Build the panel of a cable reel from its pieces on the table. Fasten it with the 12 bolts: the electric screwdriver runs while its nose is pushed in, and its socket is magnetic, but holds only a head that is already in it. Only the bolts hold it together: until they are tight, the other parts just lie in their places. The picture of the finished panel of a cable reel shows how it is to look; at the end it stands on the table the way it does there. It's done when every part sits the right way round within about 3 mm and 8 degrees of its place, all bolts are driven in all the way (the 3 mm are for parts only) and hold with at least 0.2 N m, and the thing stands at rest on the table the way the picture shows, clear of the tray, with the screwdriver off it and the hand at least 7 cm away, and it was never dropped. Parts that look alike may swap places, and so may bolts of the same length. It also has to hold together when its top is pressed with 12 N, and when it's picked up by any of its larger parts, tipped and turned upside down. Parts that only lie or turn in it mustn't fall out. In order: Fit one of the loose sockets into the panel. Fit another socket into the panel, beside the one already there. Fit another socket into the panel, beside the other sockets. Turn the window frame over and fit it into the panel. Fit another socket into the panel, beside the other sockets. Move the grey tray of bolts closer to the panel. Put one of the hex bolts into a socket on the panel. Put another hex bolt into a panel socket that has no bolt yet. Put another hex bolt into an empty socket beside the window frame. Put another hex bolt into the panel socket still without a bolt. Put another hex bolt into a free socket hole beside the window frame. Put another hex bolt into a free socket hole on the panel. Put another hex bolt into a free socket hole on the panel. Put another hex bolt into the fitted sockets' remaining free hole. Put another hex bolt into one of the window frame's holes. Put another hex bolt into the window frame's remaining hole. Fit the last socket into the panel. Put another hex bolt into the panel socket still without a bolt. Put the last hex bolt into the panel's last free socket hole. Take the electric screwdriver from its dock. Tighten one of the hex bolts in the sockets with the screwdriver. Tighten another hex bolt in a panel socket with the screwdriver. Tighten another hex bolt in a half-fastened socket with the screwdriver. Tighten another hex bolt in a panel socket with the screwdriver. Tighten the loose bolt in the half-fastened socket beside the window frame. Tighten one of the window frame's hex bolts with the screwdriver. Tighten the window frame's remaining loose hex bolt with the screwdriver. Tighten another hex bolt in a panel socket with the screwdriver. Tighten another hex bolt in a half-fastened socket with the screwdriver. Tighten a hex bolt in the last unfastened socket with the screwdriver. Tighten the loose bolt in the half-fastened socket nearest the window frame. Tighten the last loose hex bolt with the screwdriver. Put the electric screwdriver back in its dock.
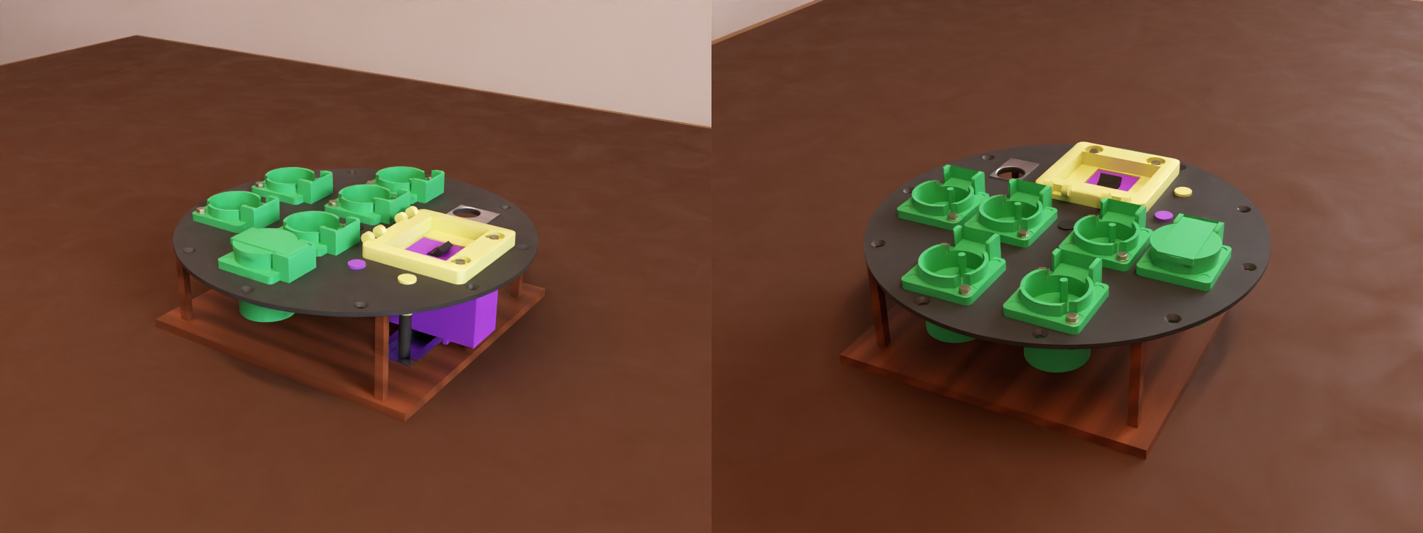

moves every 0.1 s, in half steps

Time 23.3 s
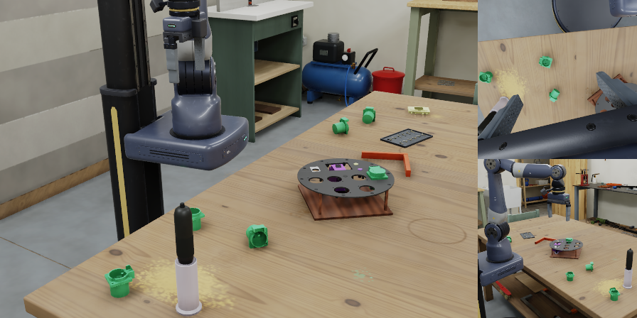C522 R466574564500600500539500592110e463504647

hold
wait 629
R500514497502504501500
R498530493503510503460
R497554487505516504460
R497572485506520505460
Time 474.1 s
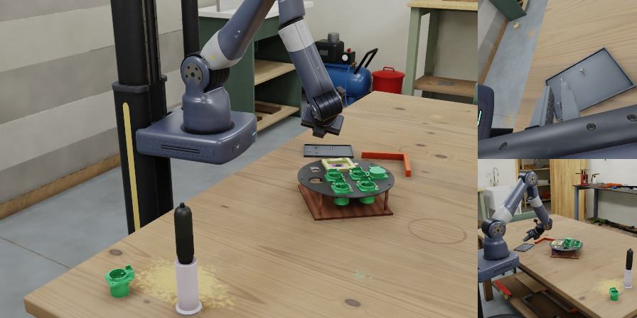C522 R553643662505559581596519480013e524530631

R495542561515486463500
R497544537509490476500
R499538520505496488500
R499528507501500496500
R499516502501500498500
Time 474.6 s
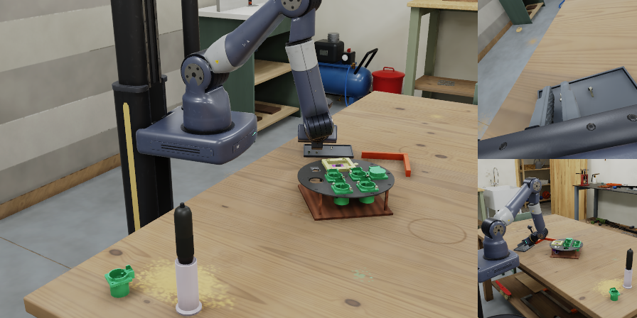C522 R553653672510550586599500489013e533541629

hold
hold
hold
hold
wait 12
R499502502
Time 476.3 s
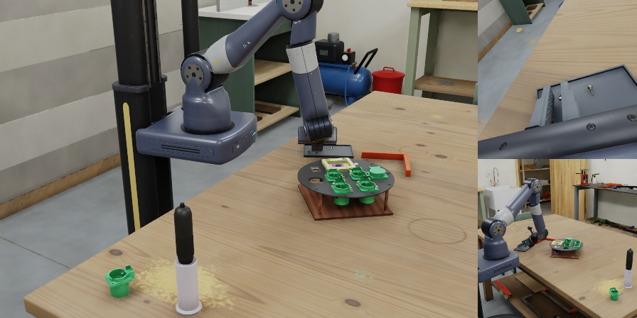C522 R553654672510550586599500489013e534542629

R499504502
R498506499
R498508499
R497508500
R499506502
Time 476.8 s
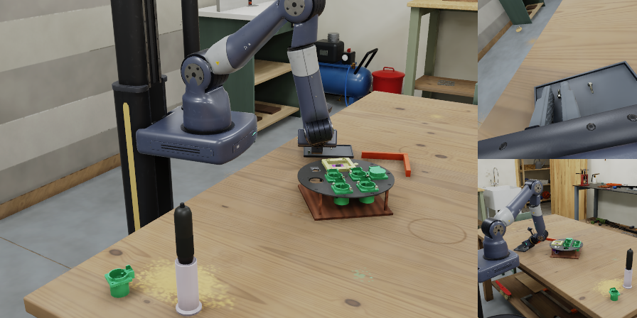C522 R553656672510550586599500489013e535544628

R499504502
hold
R498500499
hold
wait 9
R499500502500500500495
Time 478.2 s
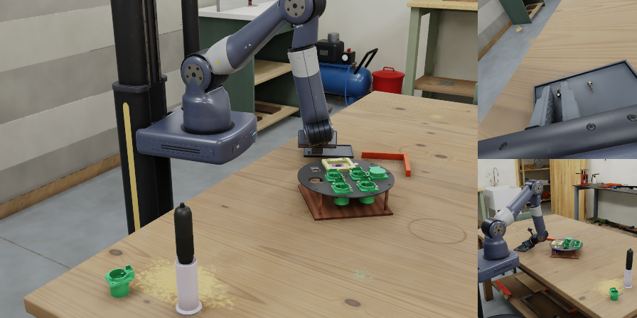C522 R553657672510550586599500489013e535544628

hold
hold
R498498499500500500497
hold
hold
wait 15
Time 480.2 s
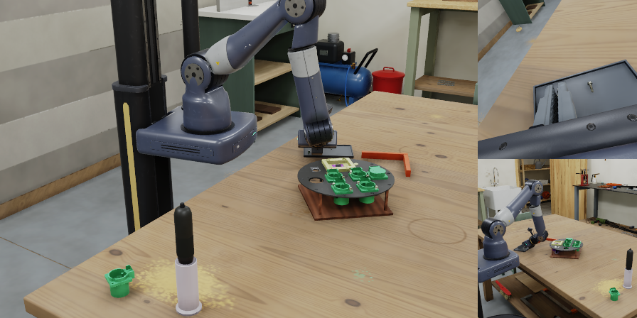C522 R553657672510550586599500489006e535544628

R498492496496500499500
R499478489493498499500
R502468470481498497500
R507464445466498497500
R511466428456496497500
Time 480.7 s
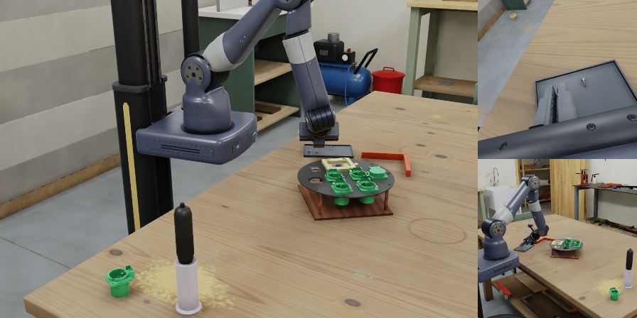C522 R554651665509562578599497490006e528534631

R513470417449496496500
R512474411444496498500
R512474408443494499500
R512474411443492499500
R512474411443492499500
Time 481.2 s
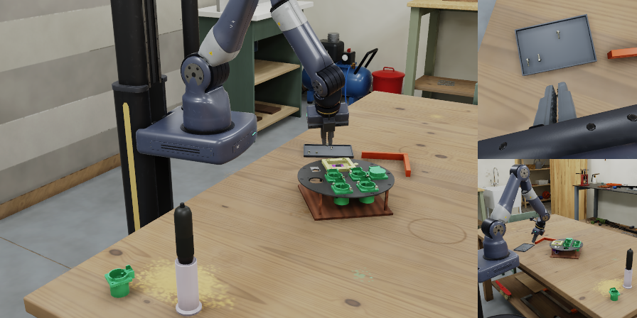C522 R557644642508592539600492498006e513519641

R512474411442494501500
R512476408442494501500
R513478414446492502500
R511480418448492503500
R511484428453494503500
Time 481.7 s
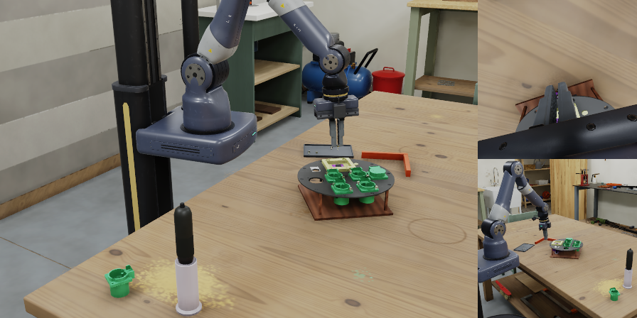C522 R560638618506599489600495508006e508514647

R509490442462496502500
R506498458472496502500
R505506473480498502500
R503506484489498501500
hold
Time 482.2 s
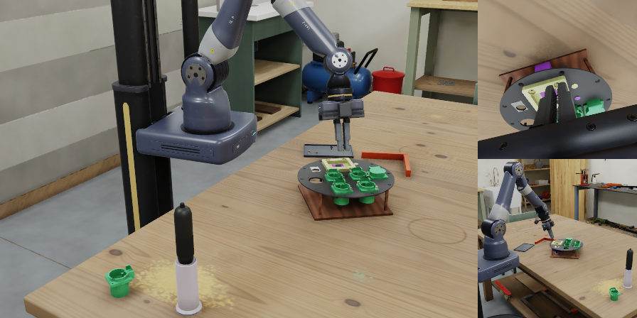C522 R562637607505594467599499512006e511516648

R498500499
hold
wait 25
R498504499500502500500
R498508499500504500500
R498510499
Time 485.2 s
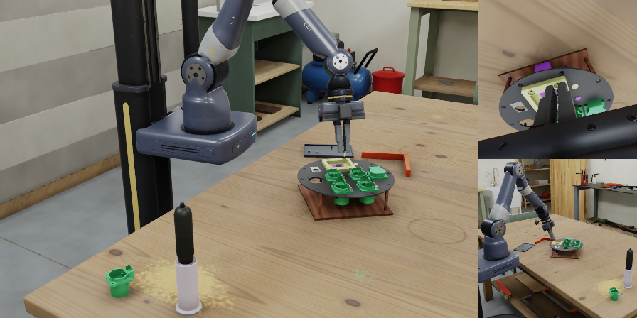C522 R562638607505594466599499511006e512516647

R500510500
R500508500
R500506500
R497504500
R497504500
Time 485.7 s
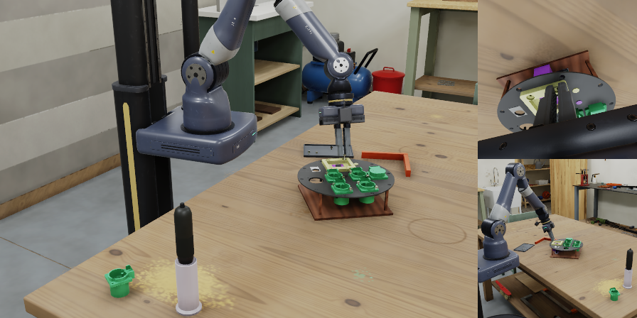C522 R562641607505594466599499511006e513517647

hold
R498502499
hold
R499502502
R499500502
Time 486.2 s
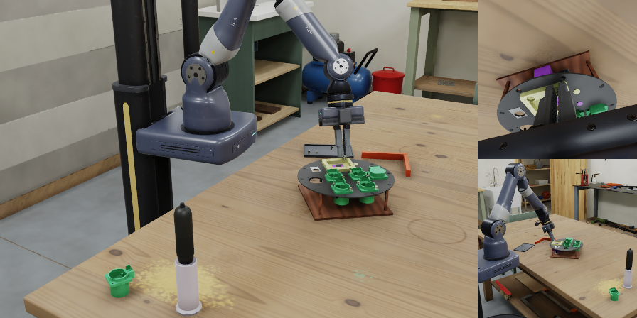C522 R562641607505594466599499511006e514518646

hold
hold
hold
hold
hold
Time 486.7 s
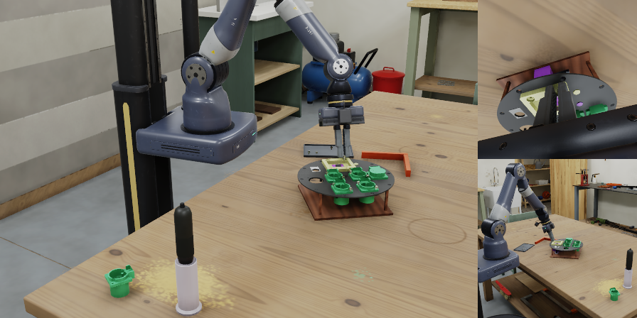C522 R562641607505594466599499511006e514518646

hold
hold
hold
R498500499500500500503
hold
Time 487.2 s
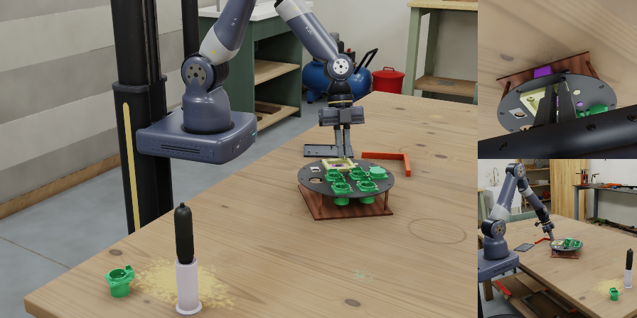C522 R562642607505594466599499511008e514518646

hold
hold
hold
hold
hold
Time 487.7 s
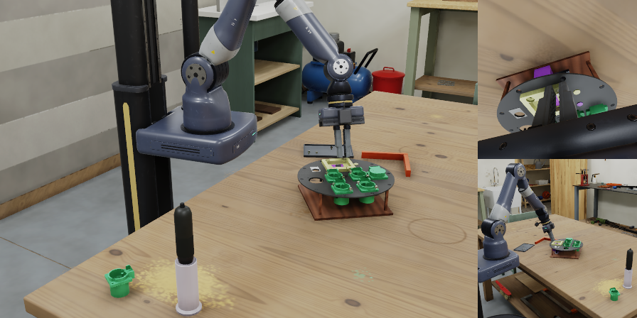C522 R562642607505594466599499511008e514518646

hold
hold
hold
hold
hold
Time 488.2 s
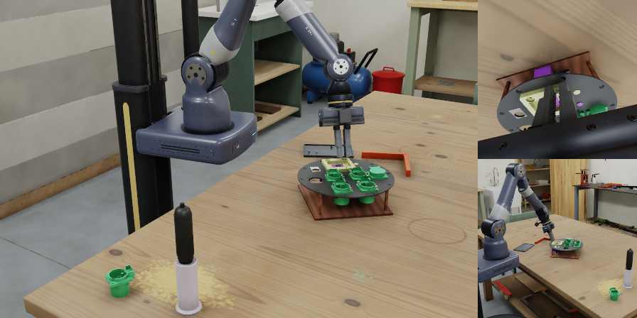C522 R562642607505594466599499511008e514518646

hold
hold
hold
hold
hold
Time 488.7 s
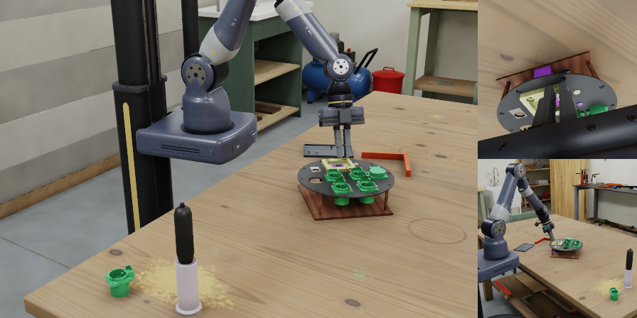C522 R562642607505594466599499511008e514518646

hold
hold
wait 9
R497494503
R496484507506500500500
R493478520516502500505
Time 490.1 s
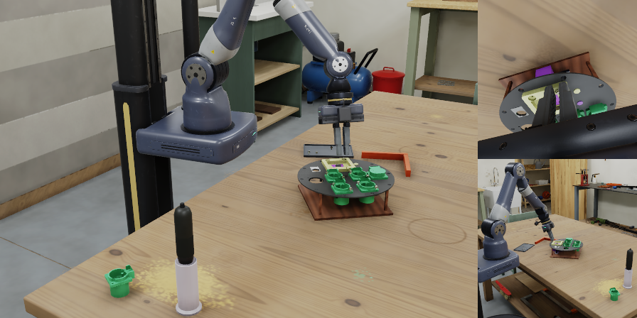C522 R562640608504595469599499510010e513517647

R489488541531504500500
R485502561545504499500
R484512575555504500500
R482518587564504502500
R482522590567504501500
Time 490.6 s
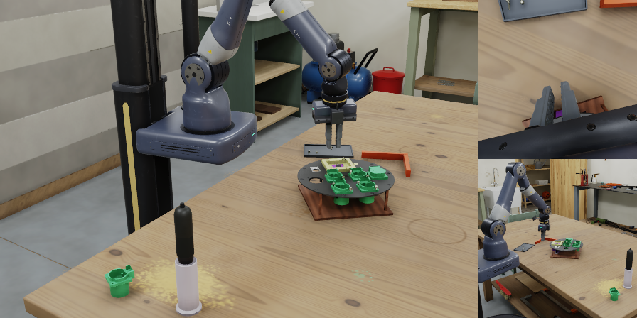C522 R558642627503599516600496505013e510516644

R482524587567504501500
R481524588568504503500
R483524588568504503500
R483526585566504503500
R484526578559504505500
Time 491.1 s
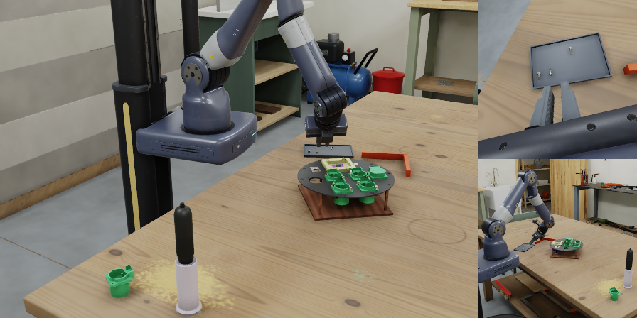C522 R554648651503572569600497499013e521528631

R486524567549504504500
R489524553540502502500
R492522535527502502500
R493520520517500501500
R495510509507500501500
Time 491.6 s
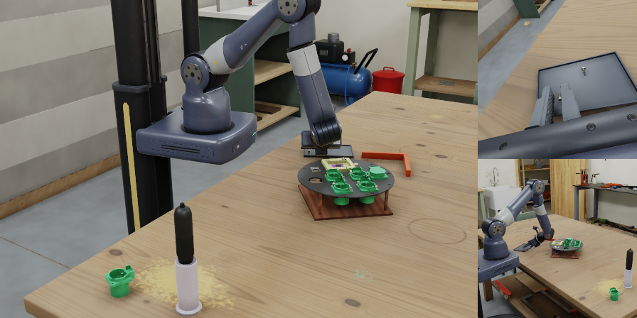C522 R552654661503550586600500497013e531543624

hold
hold
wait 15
R497500500
R497504500
R497506500
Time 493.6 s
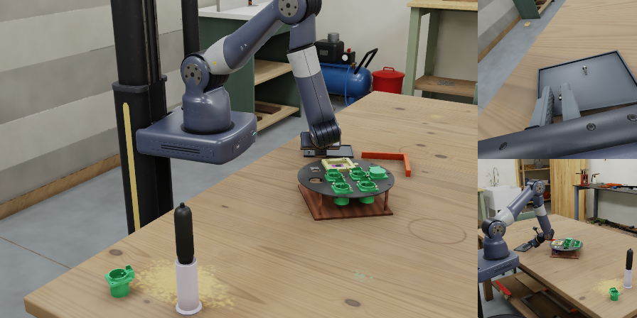C522 R552655661503550586600500497013e531543623

R497508500
R498508499
R500506500
R500506500
hold
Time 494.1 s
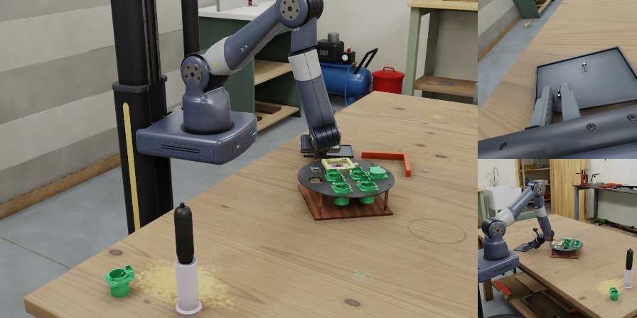C522 R552657661503550586600500497013e532545622

R497502500
hold
hold
R500500500
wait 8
R497498500500500500495
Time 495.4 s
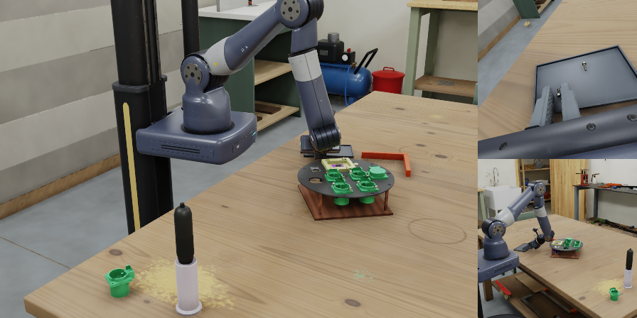C522 R552657661503550586600500497013e533546622

hold
R500498500
R500500500500500500497
hold
hold
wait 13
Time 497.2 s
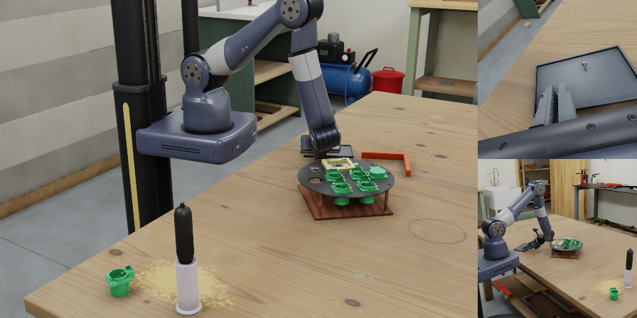C522 R552657661503550586600500497006e533546622

R500494497498500499500
R499482489491500498500
R498468475481498497500
R497460451464496496500
R498462428448496493500
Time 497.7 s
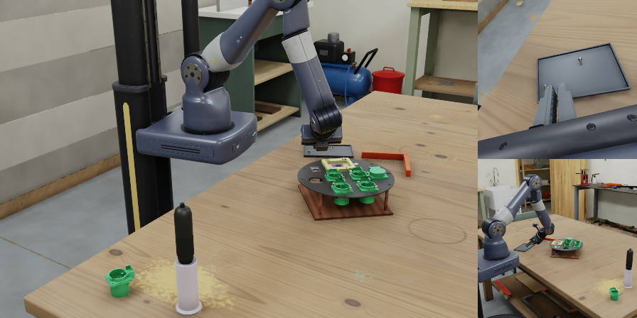C522 R552650653503567574600497499006e526535626

R497464414438494492500
R497468411436494496500
R498470409433492496500
R499470411434490497500
R498470409433490499500
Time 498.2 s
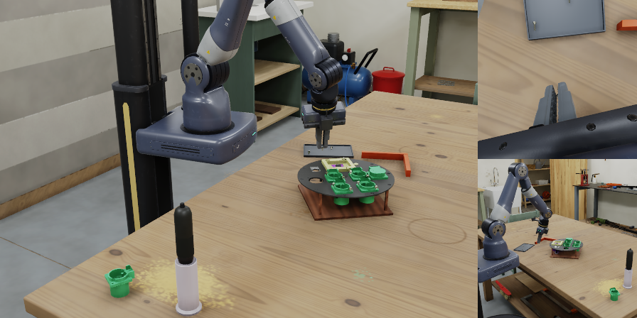C522 R551642629503597524599495509006e509517640

R498472409433492499500
R498476415439492498500
R501480425445492500500
R499486442455494501500
R499494457467494501500
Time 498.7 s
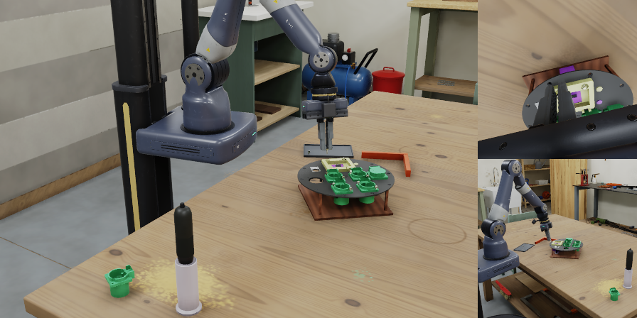C522 R551637609504597475599500517006e504512647

R499502470477496502500
R498506480486498501500
hold
R498500499497500500500
R499500502
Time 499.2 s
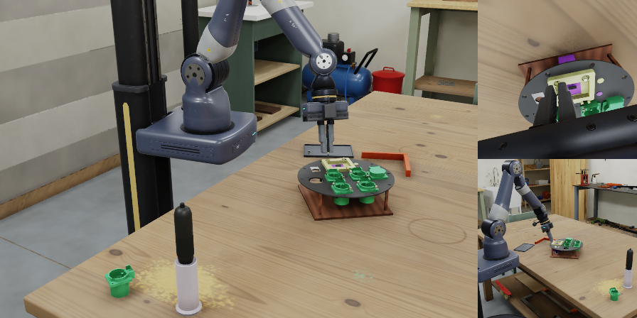C522 R551637605504594466598503518006e505513647

hold
hold
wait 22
R498504499
R498508499500502500500
R497510500
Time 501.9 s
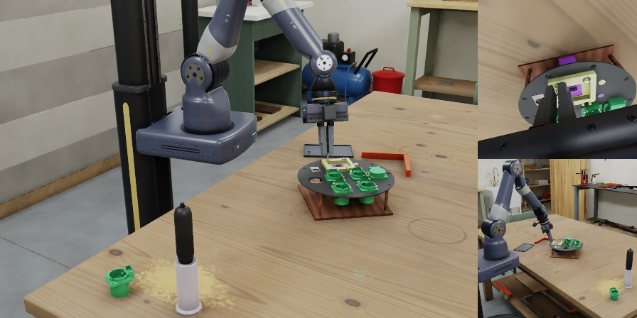C522 R551639605503594466598503517006e506514647

R499508502
R499508502
R500506500
R498504499
R498504499
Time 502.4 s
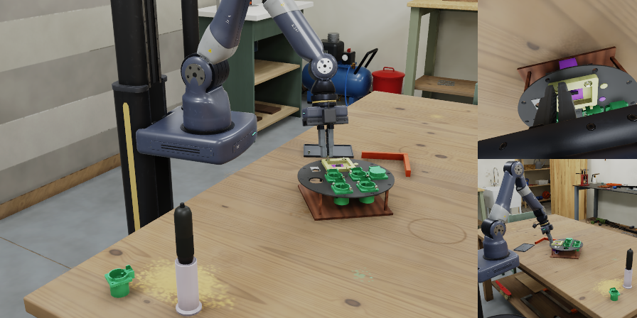C522 R551641605503594466598503517006e508514646

hold
R500502500
hold
R500502500
hold
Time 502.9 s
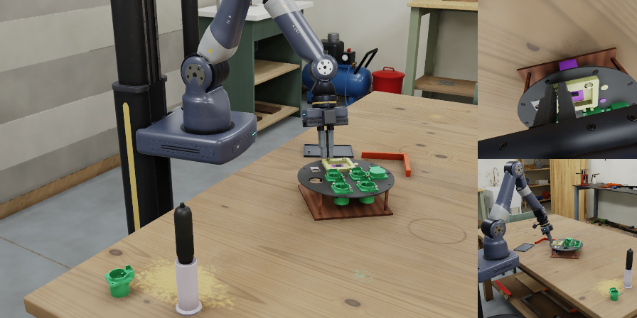C522 R551641606503594466598503517006e508515646

hold
hold
hold
hold
hold
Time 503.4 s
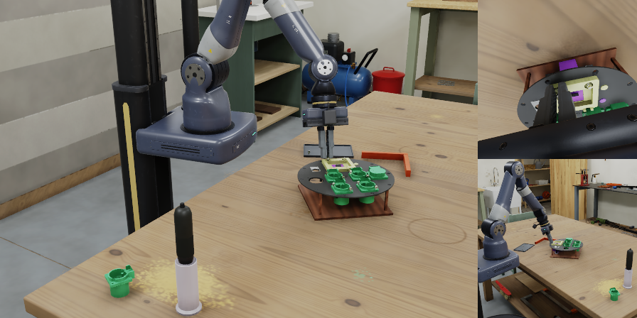C522 R551641606503594466598503517006e508515646

hold
hold
hold
R497500500501500498503
hold
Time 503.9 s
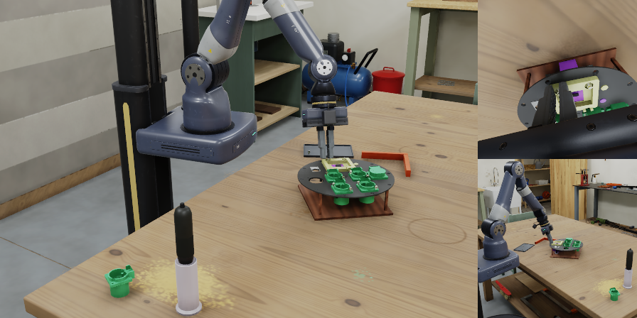C522 R551642606504594466598502517008e508515646

hold
hold
hold
hold
hold
